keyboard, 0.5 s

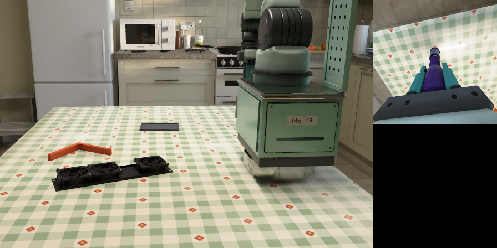R 250 223 1558, 0 100 0, 10 0 -100, 38. Camera 400, 0 25 97, 100 -1 0

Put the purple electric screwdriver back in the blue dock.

> r60 z22
